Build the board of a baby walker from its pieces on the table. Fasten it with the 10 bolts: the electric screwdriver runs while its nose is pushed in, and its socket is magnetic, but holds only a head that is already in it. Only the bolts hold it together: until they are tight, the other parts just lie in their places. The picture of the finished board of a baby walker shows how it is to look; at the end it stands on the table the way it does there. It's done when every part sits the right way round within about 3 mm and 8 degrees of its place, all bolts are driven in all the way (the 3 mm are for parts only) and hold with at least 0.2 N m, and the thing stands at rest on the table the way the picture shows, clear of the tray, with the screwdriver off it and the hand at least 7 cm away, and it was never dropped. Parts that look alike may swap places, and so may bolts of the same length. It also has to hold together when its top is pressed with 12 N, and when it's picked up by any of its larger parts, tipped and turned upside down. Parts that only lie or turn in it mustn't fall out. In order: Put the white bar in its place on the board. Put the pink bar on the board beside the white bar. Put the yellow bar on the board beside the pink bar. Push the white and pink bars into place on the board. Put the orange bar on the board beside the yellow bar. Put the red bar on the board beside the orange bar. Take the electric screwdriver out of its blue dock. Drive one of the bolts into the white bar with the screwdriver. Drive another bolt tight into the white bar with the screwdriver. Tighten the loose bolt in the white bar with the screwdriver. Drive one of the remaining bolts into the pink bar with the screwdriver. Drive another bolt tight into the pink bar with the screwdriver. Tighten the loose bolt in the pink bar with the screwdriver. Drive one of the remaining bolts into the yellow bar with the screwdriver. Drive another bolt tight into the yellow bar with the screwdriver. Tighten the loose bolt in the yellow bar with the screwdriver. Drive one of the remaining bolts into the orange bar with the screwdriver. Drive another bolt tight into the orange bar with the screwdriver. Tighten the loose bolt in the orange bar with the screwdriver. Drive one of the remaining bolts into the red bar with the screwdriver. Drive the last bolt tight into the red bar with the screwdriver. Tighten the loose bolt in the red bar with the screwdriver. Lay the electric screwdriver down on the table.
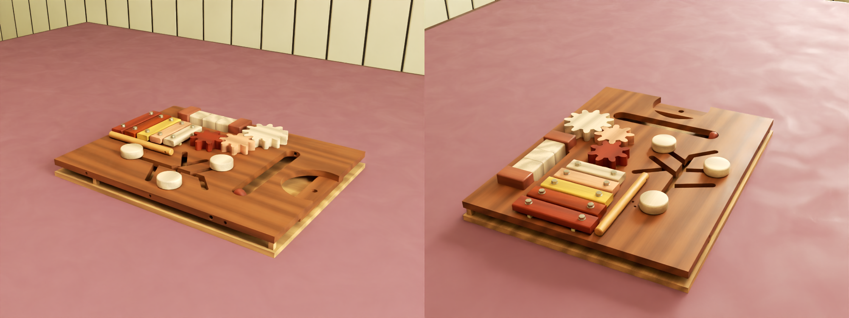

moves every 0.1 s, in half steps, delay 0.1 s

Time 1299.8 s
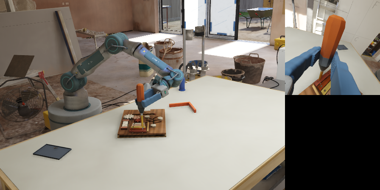C519 R488626599421527444442500582033e462565672

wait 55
R500496500
R501498498
R503498500
R501498498
R500498500
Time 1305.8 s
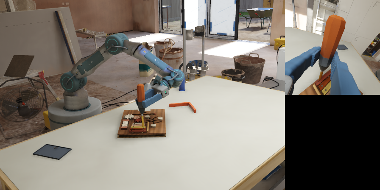C519 R488626598421527444442500582033e463565672

hold
R497500500
hold
hold
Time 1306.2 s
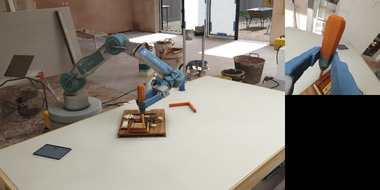C519 R489627598421527444442500582033e463566672

R497498500
hold
R497500500
hold
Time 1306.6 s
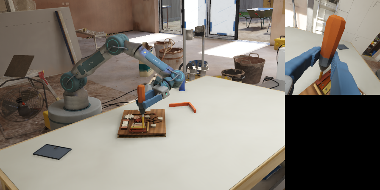C519 R489627598421527444442500582033e463566672

R497500500
hold
R499500502
R498500503
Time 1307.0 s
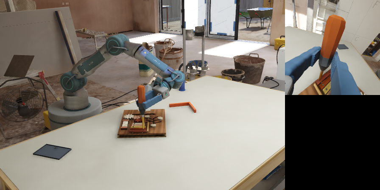C519 R489628598421527444442500582033e464566672

hold
R497498500
R497498500
R497500500
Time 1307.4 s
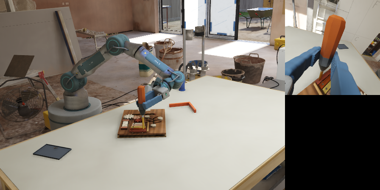C519 R489629599421527444442500582033e464567672

hold
R497498500
R497498500
hold
R497498500
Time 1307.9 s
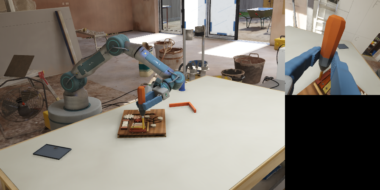C519 R489629599421527444442500582033e464567672

hold
R497496500
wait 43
R499496502
R499498502
R496498502
R494498501500500500500
